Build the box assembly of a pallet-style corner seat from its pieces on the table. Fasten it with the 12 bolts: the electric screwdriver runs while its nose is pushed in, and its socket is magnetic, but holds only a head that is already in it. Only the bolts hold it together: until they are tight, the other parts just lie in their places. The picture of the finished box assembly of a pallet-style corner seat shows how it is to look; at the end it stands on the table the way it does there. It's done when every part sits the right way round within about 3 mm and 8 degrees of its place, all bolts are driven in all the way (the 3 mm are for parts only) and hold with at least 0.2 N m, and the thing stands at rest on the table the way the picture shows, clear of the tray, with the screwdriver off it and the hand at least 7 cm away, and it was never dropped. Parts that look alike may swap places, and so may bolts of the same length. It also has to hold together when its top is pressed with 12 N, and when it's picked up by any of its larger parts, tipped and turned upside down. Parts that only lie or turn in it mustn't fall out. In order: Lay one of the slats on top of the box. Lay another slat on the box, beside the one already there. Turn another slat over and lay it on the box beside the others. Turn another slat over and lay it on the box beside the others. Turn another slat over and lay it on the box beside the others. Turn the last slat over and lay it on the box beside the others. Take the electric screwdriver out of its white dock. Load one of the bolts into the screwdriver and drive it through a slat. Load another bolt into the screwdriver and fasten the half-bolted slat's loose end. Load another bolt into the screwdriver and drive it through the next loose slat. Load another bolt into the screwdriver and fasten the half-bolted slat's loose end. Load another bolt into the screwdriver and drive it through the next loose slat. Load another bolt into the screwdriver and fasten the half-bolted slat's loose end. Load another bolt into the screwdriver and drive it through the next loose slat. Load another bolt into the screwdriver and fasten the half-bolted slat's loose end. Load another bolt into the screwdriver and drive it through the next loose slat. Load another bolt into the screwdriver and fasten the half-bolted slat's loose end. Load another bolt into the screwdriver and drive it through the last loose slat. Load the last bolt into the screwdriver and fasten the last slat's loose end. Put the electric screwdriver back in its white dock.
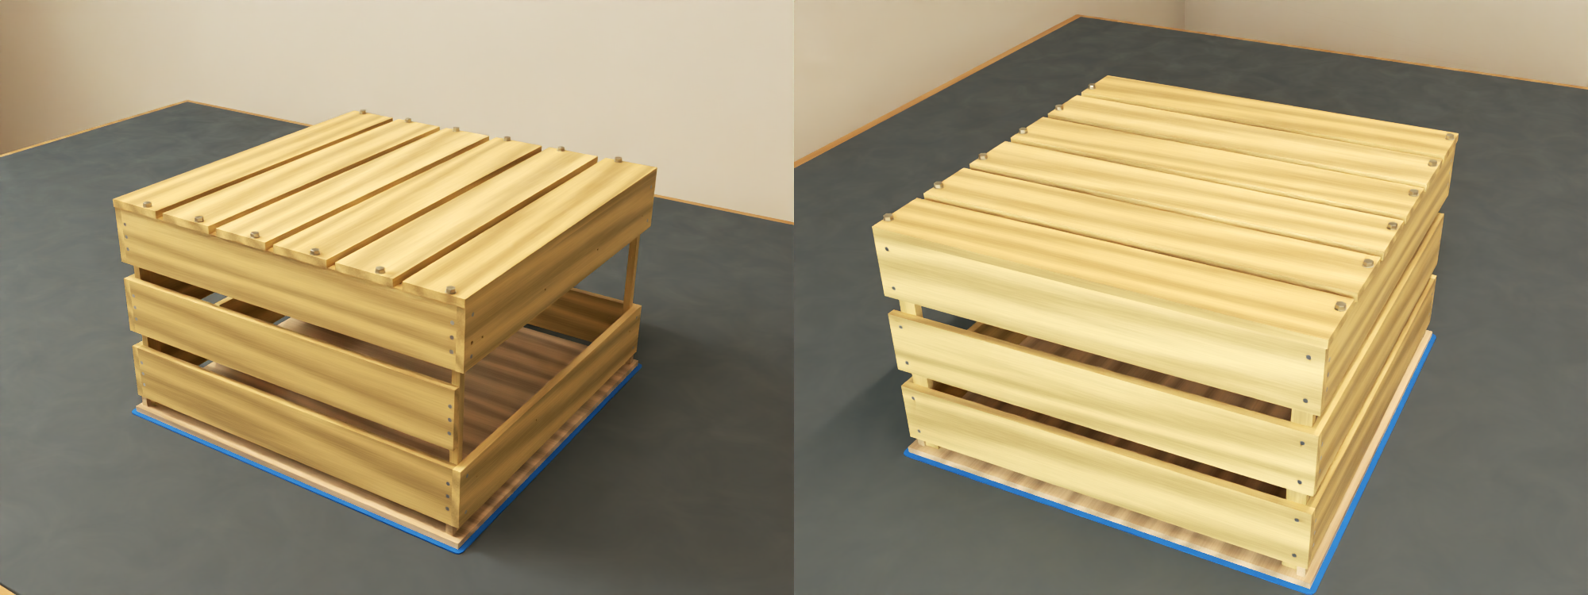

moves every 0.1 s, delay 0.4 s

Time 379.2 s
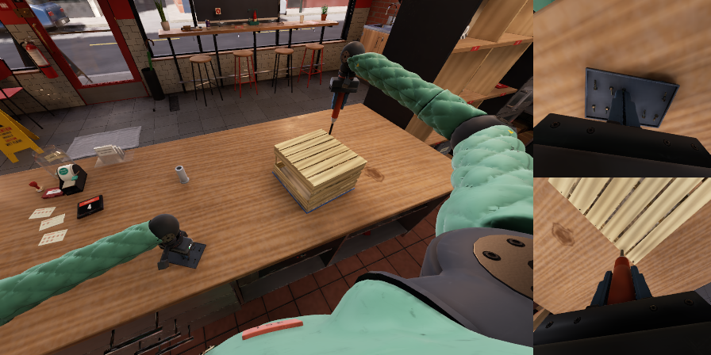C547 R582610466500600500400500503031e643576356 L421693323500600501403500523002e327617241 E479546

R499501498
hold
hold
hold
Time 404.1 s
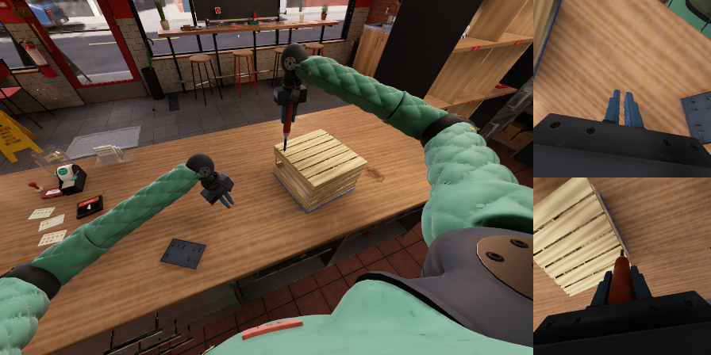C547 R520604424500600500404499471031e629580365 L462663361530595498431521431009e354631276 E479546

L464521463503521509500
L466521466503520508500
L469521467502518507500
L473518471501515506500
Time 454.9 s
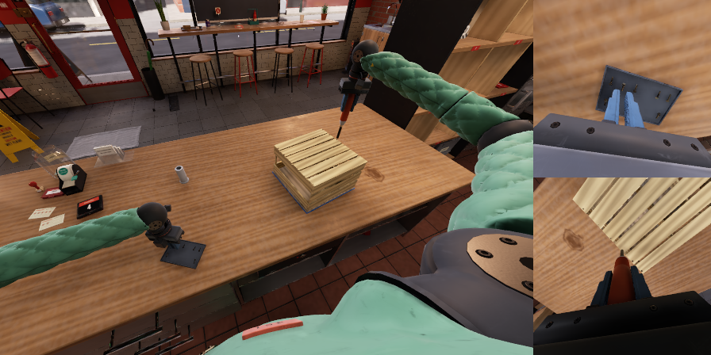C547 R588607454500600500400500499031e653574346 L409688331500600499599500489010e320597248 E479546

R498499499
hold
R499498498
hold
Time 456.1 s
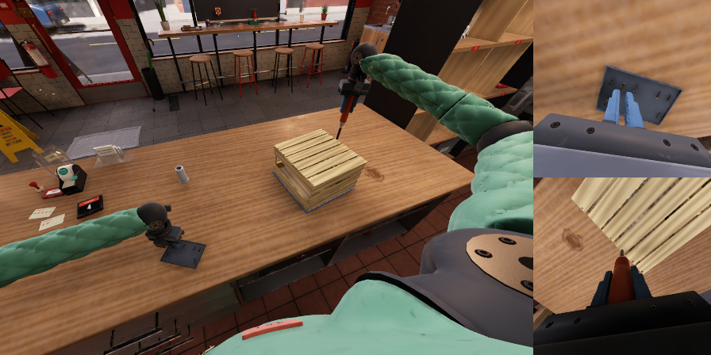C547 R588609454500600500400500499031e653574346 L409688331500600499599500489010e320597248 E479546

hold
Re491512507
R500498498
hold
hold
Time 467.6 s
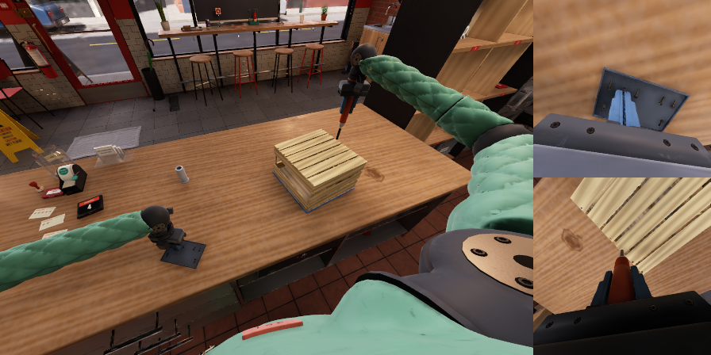C547 R588609455500600500400500499031e653576346 L409692331500600499599500490002e321600249 E479546

hold
hold
hold
R500501498
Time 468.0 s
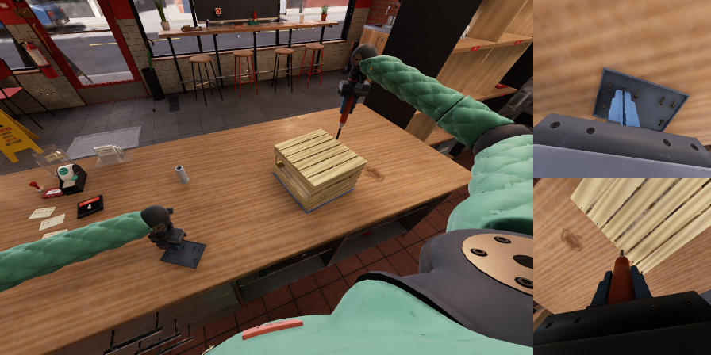C547 R588610455499600500400499499031e653576346 L409692331500600499599500490002e321600249 E479546

hold
hold
R499501498
hold
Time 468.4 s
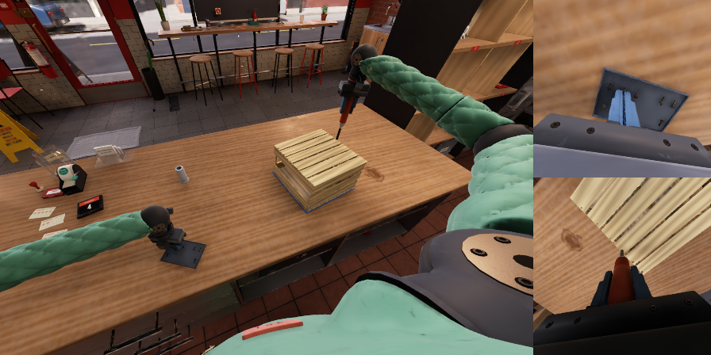C547 R588610455499600500400499499031e653576346 L409692331500600499599500490002e321600249 E479546

hold
R500501499
hold
hold
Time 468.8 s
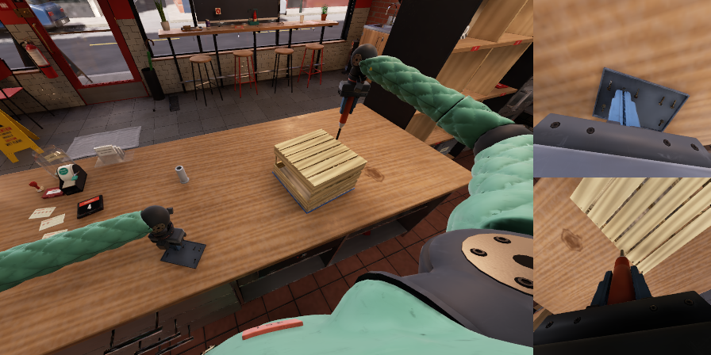C547 R588610455499600500400499499031e653576346 L409692331500600499599500490002e321600249 E479546

hold
R500501498
hold
hold
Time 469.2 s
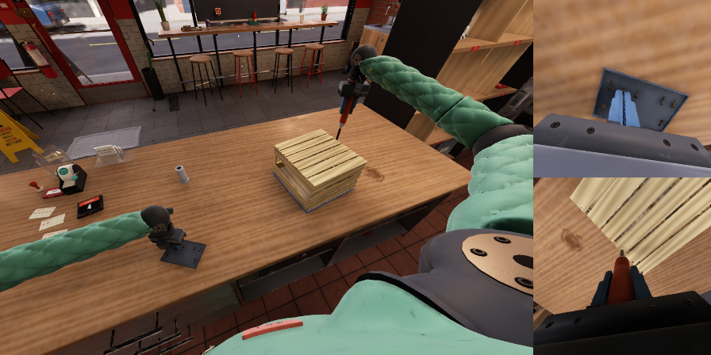C547 R588610455499600500400499499031e653577346 L409692331500600499599500490002e321600249 E479546

hold
hold
hold
R499501498
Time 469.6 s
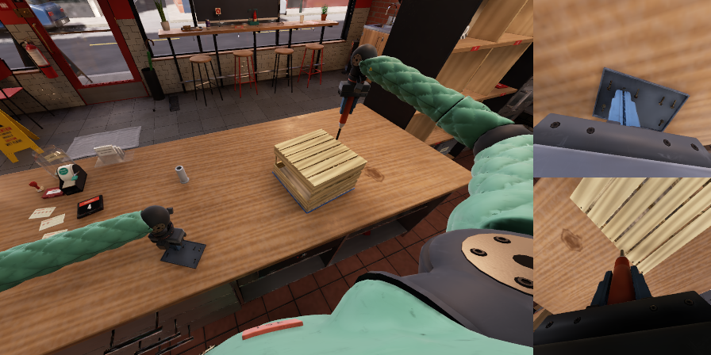C547 R588610455499600500400499499031e653577346 L409692331500600499599500490002e321600249 E479546

hold
R500501498
hold
R500501498
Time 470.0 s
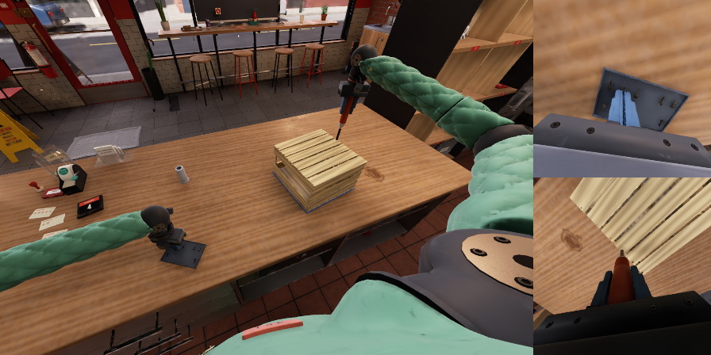C547 R588610455499600500400499499031e653577346 L409692331500600499599500490002e321600249 E479546

hold
hold
hold
hold
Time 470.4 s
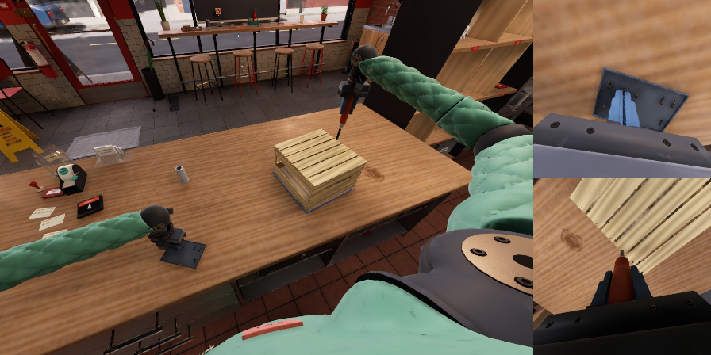C547 R588610455499600500400499499031e653577346 L409692331500600499599500489002e321600249 E479546

hold
hold
hold
hold
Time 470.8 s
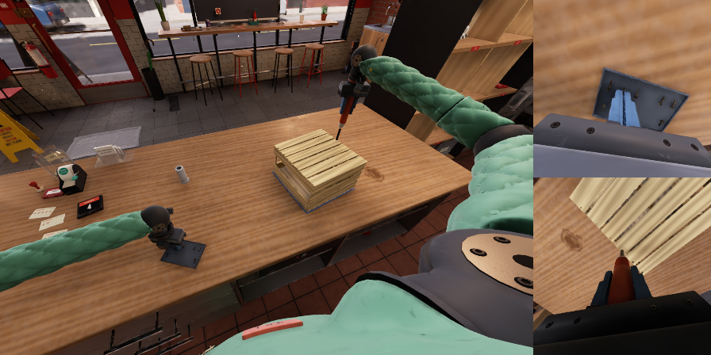C547 R588610455499600500400499499031e653577346 L409692331500600499599500490002e321600249 E479546

hold
R499501498
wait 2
R500501498
hold
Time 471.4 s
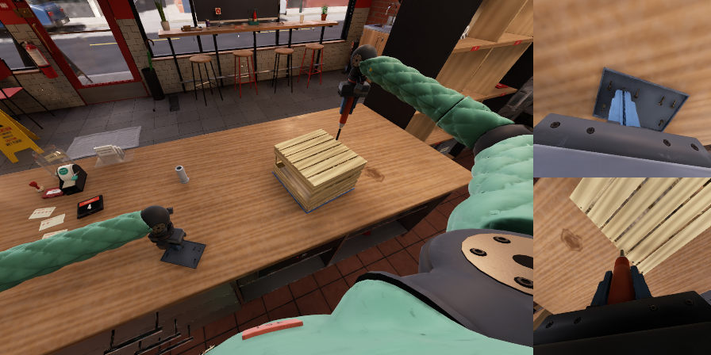C547 R588610455499600500400499499031e653577346 L409692331500600499599500489002e321600249 E479546

hold
R500499499
R500497499
hold
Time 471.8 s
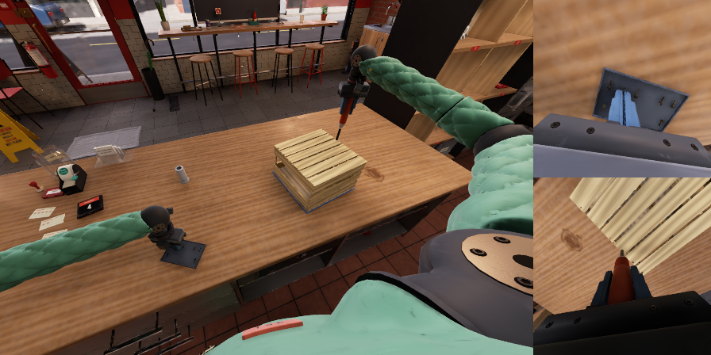C547 R588610454499600500400499499031e653577346 L409692331500600499599500490002e321600249 E479546

R500498498
hold
hold
hold
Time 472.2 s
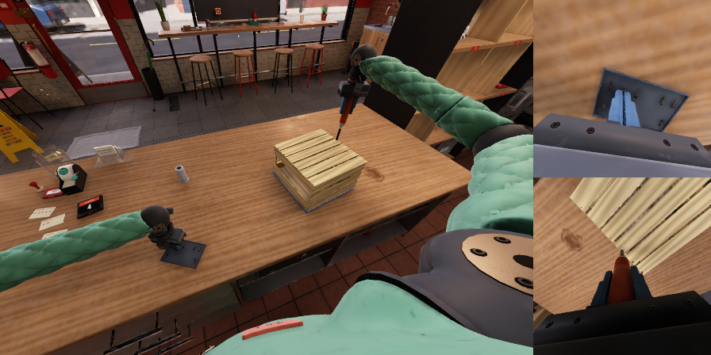C547 R588610455499600500400499498031e653577346 L409692331500600499599500490002e321600249 E479546

hold
hold
hold
hold
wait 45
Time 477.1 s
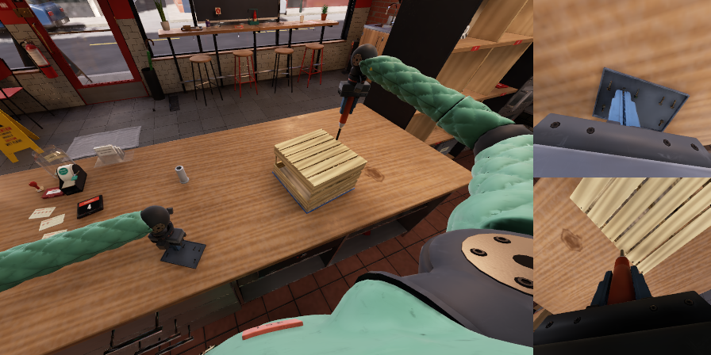C547 R588610454499600500400499499031e653576346 L409692331500600499599500490002e321600249 E479546

hold
hold
hold
hold
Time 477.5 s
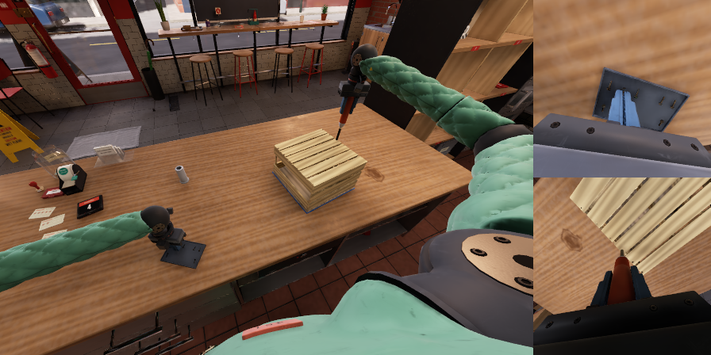C547 R588610454499600500400499499031e653576346 L409692331500600499599500490002e321600249 E479546

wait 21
R499499498
R499501498
hold
R500502498
hold
hold
hold
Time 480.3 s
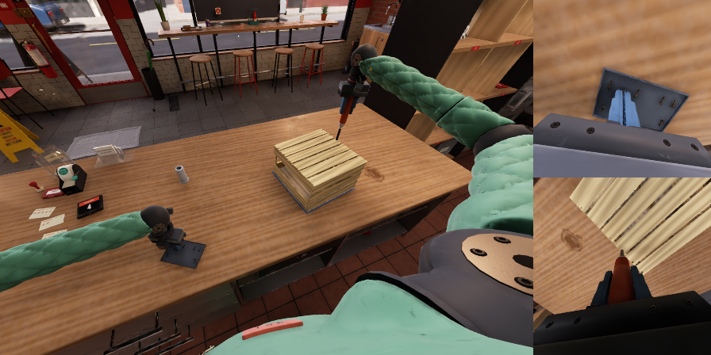C547 R588610454499600500400499499031e653576346 L409692331500600499599500490002e321600249 E479546

L499499499
hold
hold
hold
